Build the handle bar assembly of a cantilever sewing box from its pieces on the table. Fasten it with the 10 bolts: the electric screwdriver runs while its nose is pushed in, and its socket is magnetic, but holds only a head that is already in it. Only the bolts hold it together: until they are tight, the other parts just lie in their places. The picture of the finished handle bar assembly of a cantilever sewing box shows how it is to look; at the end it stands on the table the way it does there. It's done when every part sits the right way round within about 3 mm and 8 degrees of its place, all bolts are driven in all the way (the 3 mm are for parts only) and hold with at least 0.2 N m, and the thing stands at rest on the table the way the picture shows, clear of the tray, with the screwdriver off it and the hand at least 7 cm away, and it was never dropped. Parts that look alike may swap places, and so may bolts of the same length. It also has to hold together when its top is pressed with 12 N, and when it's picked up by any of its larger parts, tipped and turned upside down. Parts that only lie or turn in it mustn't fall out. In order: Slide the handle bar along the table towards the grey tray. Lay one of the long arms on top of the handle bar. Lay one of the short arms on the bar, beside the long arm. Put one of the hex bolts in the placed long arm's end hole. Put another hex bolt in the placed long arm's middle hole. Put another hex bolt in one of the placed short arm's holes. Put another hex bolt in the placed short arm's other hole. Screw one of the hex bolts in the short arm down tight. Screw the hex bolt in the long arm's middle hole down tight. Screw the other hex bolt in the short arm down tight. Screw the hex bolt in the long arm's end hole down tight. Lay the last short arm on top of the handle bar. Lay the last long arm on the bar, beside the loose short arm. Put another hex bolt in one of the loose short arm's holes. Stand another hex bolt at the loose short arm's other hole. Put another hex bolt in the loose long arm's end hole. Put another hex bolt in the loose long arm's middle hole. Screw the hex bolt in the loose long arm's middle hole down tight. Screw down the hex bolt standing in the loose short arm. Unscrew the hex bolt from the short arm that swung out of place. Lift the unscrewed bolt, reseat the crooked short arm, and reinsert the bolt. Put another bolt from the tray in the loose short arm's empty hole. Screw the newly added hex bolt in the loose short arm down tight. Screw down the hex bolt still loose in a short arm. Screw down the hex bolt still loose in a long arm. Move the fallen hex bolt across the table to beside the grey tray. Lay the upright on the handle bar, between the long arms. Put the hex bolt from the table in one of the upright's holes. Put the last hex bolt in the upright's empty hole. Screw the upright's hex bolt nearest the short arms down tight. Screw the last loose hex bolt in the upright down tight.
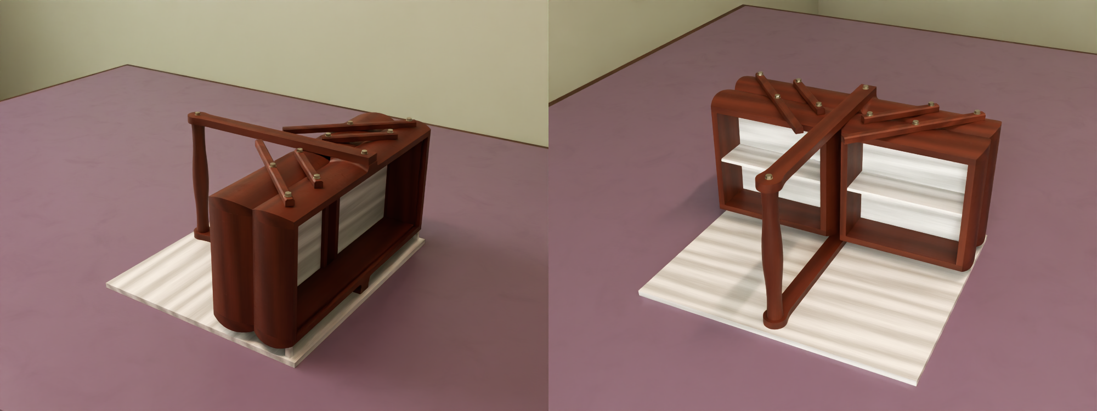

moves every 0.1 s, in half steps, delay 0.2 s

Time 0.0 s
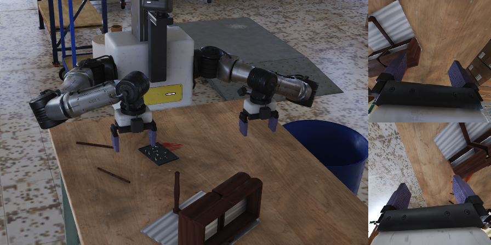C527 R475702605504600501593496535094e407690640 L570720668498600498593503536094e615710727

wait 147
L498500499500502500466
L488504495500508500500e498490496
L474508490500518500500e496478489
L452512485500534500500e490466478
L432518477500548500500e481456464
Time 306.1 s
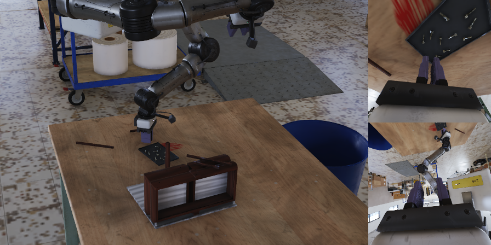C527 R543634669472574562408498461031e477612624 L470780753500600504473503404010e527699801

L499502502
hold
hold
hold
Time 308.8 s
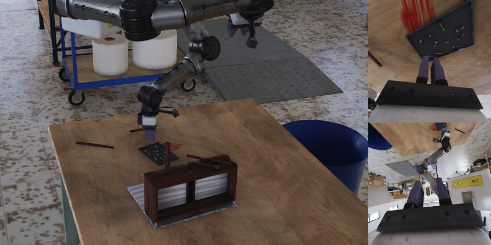C527 R543634669472574562408498461031e477613624 L476770745498600503517503402010e528698804

L519472482500464500500
L515478486500472500500
L509486489498480499500
L504494493498488499500
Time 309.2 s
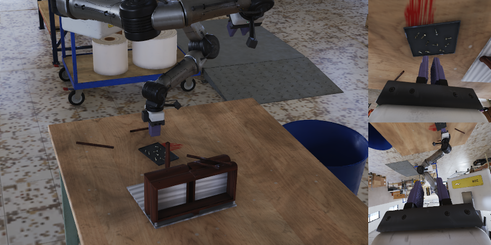C527 R543634669472574562408498461031e477613624 L480764741497600503542503409010e527698806

L500498497
hold
hold
hold
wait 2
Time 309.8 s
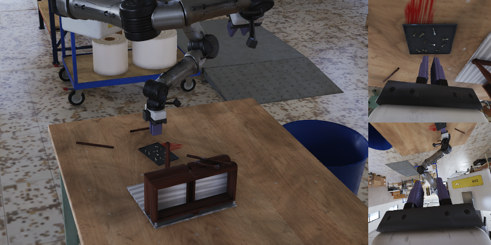C527 R543634669472574562408498461031e477613624 L480764741498600502545503411010e527699806

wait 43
L501502498502494501500
L505504497502484501500
L508508494500470500500
L511514491498456499500
L513518488500446500500
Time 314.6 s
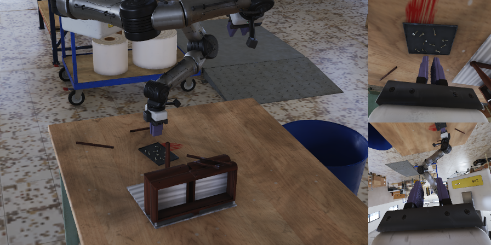C527 R543634669472574562408498461031e477613624 L481765740497600502555503417010e525699807

L516518485500442500500
L518518486500440500500
L518520489500440500500
L519520487500440500500e475512502
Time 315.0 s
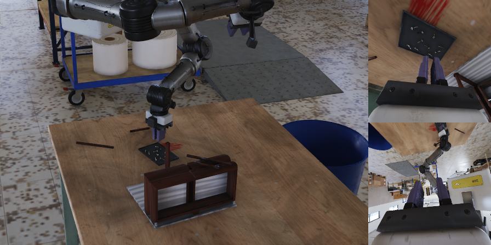C527 R543634669472574562408498461031e477613624 L486769736496600501588503452010e519702809

L517518483500440500500
L517518483500440500500
L518518486500440500500
L516520488501440498500
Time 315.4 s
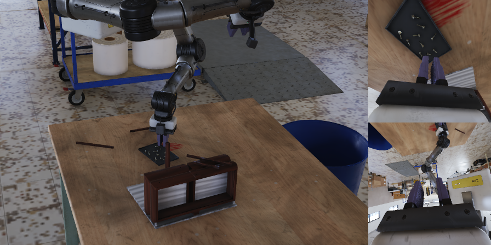C527 R543634669472574562408498461031e477613624 L490773733496600499599504490010e512705810

L518520486500440497500
L516518488498444499500
L516514490500450500500
L512512492500458500500
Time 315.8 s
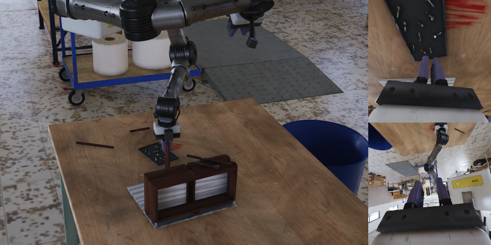C527 R543634669472574562408498461031e477613624 L494777731498600498594503534010e505708809

L508510491500466500500
L504508495500476500500
L504504495498486499500
L504502498498494499500
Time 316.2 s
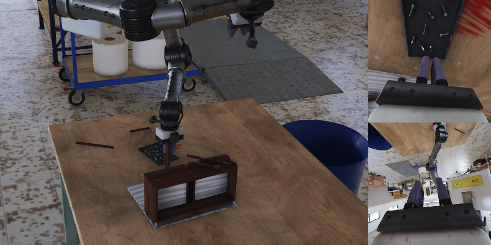C527 R543634669472574562408498461031e477613624 L496780729498600498581503558010e500709808

L503500500500498500500
hold
L500500500
hold
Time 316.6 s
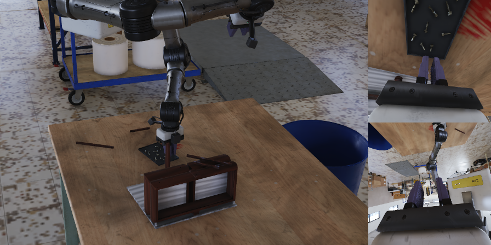C527 R543634669472574562408498461031e477613624 L497780729498600498580503560010e499709808

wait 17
L500502500498500499500
L500506500494500495500
L499512502485500490500
L500518503475500480500e489494530
L502522501472500478500
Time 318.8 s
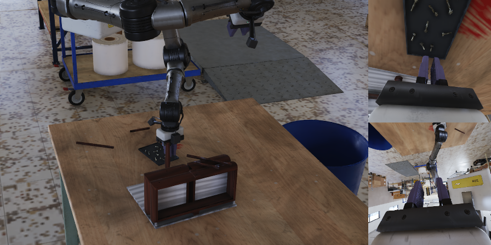C527 R543634669472574562408498461031e477613624 L497781729502600492580503560010e498709810

L501520498481500486500
L500514497490500494500
L500508497494500498500
L500508500
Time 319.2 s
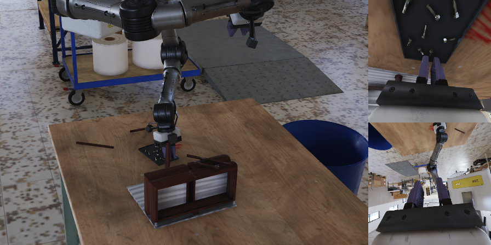C527 R543634669472573562408498461031e477612624 L497785729513597478580503560010e496708813

L500506503
L500506500
L498504499
L498504499500500500497
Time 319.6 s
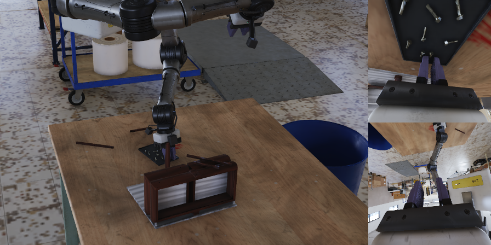C527 R543634669472574562408498461031e477612624 L497786730514596477580503560010e496708814

hold
hold
hold
L500504500500500500497
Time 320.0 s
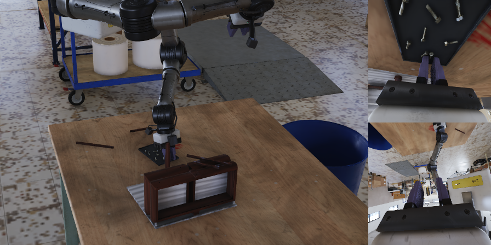C527 R543634669472574562408498461031e477612624 L497786729514596477580503560004e496709813

hold
hold
hold
hold
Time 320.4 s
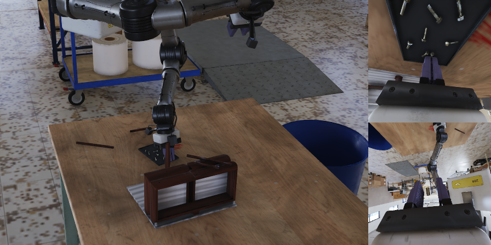C527 R543634669472574562408498461031e477612624 L497786729514596477580503560001e496709813

L500504500500500500506
hold
hold
hold
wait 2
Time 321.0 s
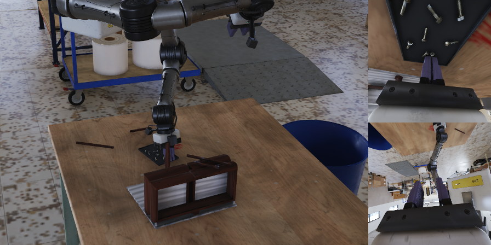C527 R543634669472574562408498461031e477612624 L497786729513596477580503560002e496709813

hold
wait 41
R497506500498500499489 L500494500
R493518505497498497500 L503474500
R488540511494496498500e491508492 L504460498505508494500
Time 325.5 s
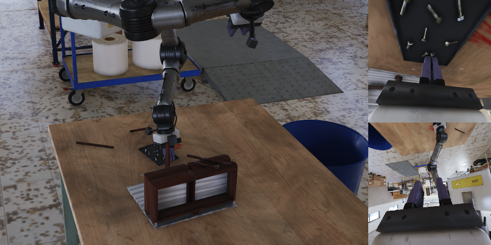C527 R543634669472574562408498461031e477613624 L497786729513596477580503560002e496709814

R481566518490494494500 L503464497510520485500
R473584522487494491500 L504472493518534476500
R469594523485492492500 L505480491524544470500
R470596525484492491500e486530488 L508484488528550466500e526500459
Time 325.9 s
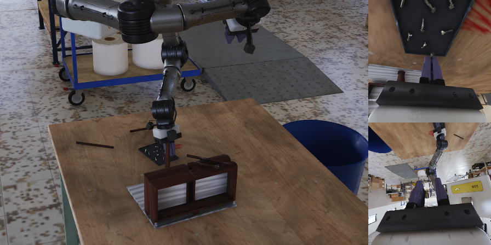C527 R539648672474579555409499458020e474617621 L497778729520596482588490547002e498709813

R472598526485492490500 L508484488528550466500
R473594527485492490500 L509484487528548466500
R474596530484492491500e499530502 L508484488529548467500
R472594529484492491500 L509484487528548468500
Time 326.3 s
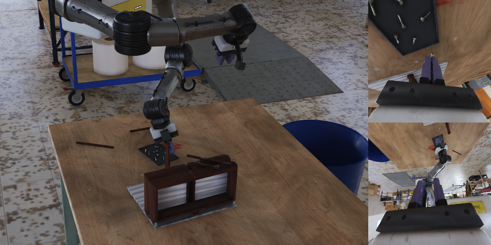C527 R533669678476587544412500452020e471625619 L498775726539591490592461508002e503709805

R470594525485492490500 L509484487526548467500
R469596526485492490500e500534506 L508484485528550466500
R469594526484492491500 L506484487528550466500
R472592523484490491500 L508482485526548467500e528496468
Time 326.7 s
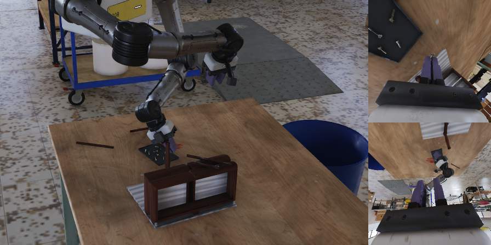C527 R527691684480593532415500447020e471632620 L499771723558581490574443465002e507708797

R470592525484490491500 L508484485526548467500
R470590525485492490500e510534516 L505484483526548467500
R472590526485492490500 L503484484526548467500
R475590526485492490500 L503484484526548467500
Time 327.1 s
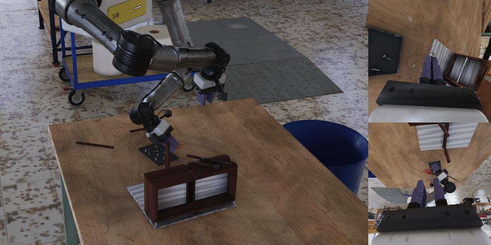C527 R521708688484597521419499441020e473640623 L500768720570569482544438435002e513707790

R475594529484492491500 L503484484526550467500
R475592526484492491500 L502482483528550466500
R476586524487492491500 L502482483528548466500e534482471
R476576521488494492500 L502484480528548468500
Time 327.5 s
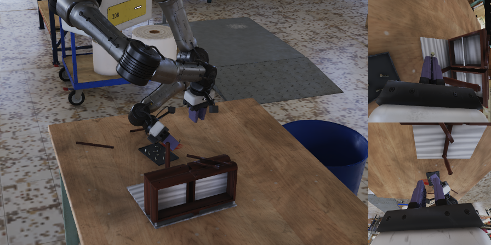C527 R515731694491599507423498436020e476650630 L500765717577554465495450413002e518704785

R480562517490494494500 L503484481528548468500
R485546514491496495500 L503484481526550467500e533480487
R491530508495498496500 L502484480528552466500e531480495
R495516503497498497500 L506486478525546469500
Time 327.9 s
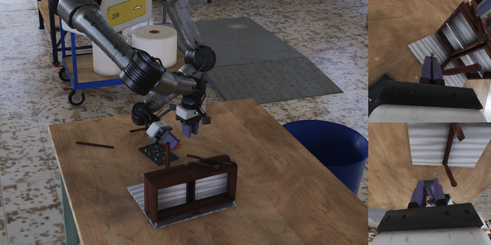C527 R511745698496600499426496433020e477659636 L501762713572544447453475415002e526700780

R499506502 L513490474520536475500
L519494469512524484500e521486494
L523496467507512492500e509494505
L522498474
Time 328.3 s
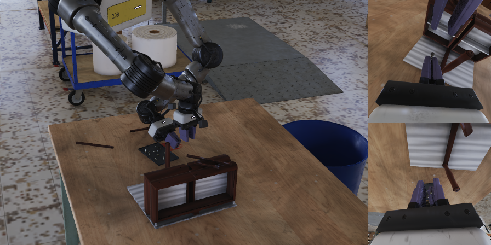C527 R510748699497600498426496433020e477660637 L504759708564540434429498430002e532696778

L519500479
L512502486
hold
hold
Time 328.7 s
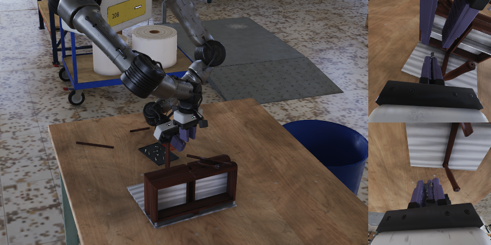C527 R510747699497600498426496433020e477660637 L507759703563540434428500431002e532695777

hold
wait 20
R500502500
R497510500
R496516502
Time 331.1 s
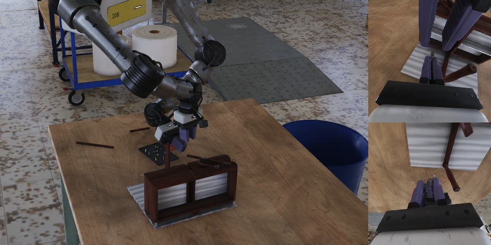C527 R510747699497600498426496433020e477660637 L508759703563540434428500431002e532695777

R495520503
R495520503
R495518503
R497512503
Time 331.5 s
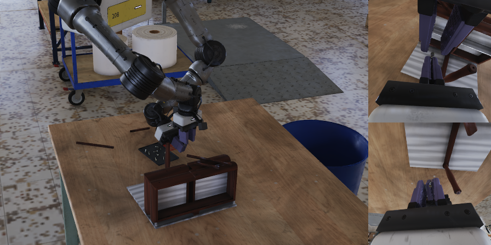C527 R509751699497600498426496433020e476663638 L508759703563540434428500431002e532695777

hold
R500502500
R500500500500500500480
hold
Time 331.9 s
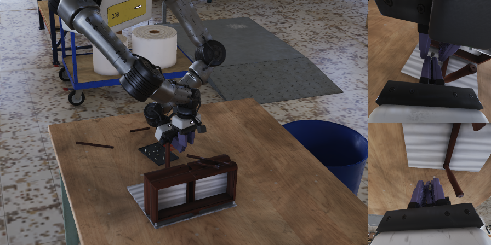C527 R509753700497600498426496433020e476664639 L508759703563540434428500431002e532695777

R500500500
hold
hold
hold
hold
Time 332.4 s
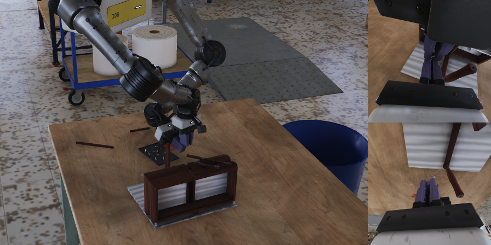C527 R509753700497600498426496433006e476664639 L508759703563540434428500431002e532695777

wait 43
L500500500500500500514
L500500500500500500512
hold
hold
hold
hold
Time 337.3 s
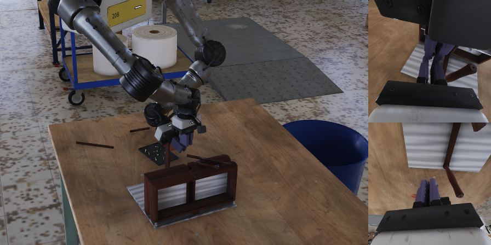C527 R509753699497600498426496433006e476664639 L508759703563540434428500431016e532695777

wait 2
L496500505
L483500520
L467502538
L454506555502498504500
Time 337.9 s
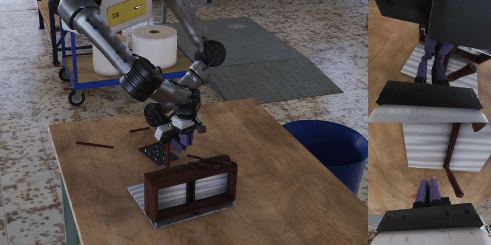C527 R509753699497600498426496433006e476664639 L506759705563540434428500431014e532695778

R501498498 L449514564505494510496
R507488495 L457530564514484523500e481516534
R516472485e508474488 L468544560522476538500
R531446468 L477550557526470547500
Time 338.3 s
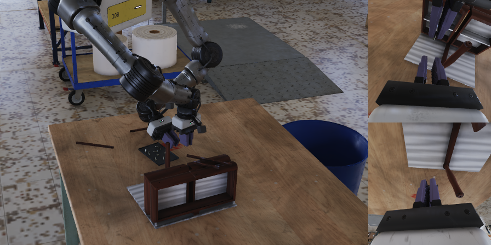C527 R509752699497600498426496433006e476663638 L496763718563549440432497427010e528699785

R543430455500506500500 L478550555529468549500
R545436452500522500500 L472548553527468551500
R545452452500542500500 L466542550524466551500
R546474450500566500500 L461534551524466551500
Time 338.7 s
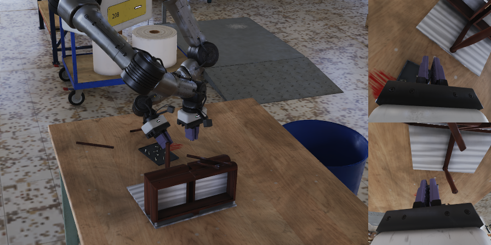C527 R517739691497600498421496438006e477653632 L490773729550580466453492412010e525701793

R548494449500586500500e491504492 L456528547523466550500e494502524
R551504449500600500500 L453522544521464548500
R553508448500604500500 L454516540520466544500
R551510449500604500500 L461510535515474537500
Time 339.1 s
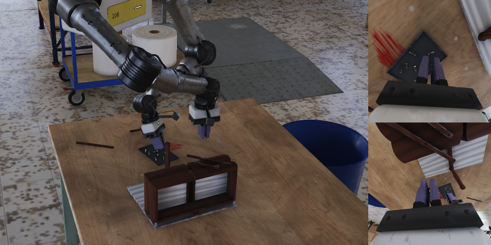C527 R526736682496600500401496485006e475654631 L482778738526596489477495403010e523702800

R549508447500604500500e501516511 L469506526510480528500
R548504452498598499500 L481502515508486518500
R544504456498588499500 L488502508505492510500
R536504462500574500500 L496502505502498504500
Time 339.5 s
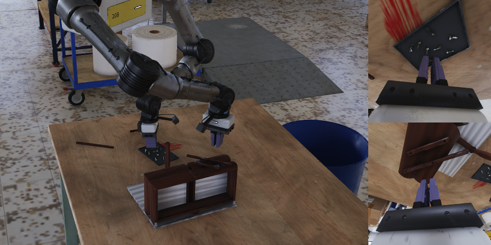C527 R540738671497600504425495566006e475657633 L474780745501600502497502400010e522701804

R528504471500556500500
R519504482498536499500 L501500498500500500500
R511502488498520499500
R504500493500510500500
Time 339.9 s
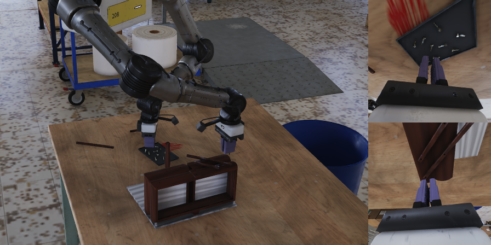C527 R547739665498600505458495591006e476660636 L474780745499600503498503400010e522701804

hold
hold
hold
hold
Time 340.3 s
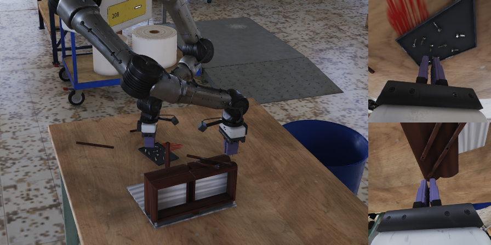C527 R548739663499600504464495593006e476660636 L474780745499600503498503400010e522702804

R500500500
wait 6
R500500500500484500500e503492497
R500500500500444500500
R500500500500410500500
R499502502500396500500
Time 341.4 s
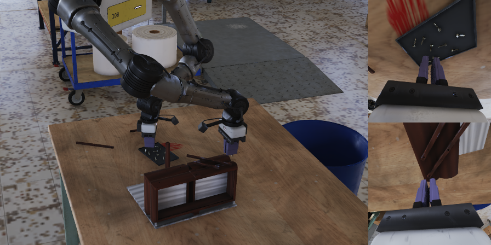C527 R547739663498600504447496585006e477659636 L474780745499600503498503400010e522702804

R499502502500396500500e507486498
R500500500500396500500
R501498498500396500500
R500500500500396500500e506488500
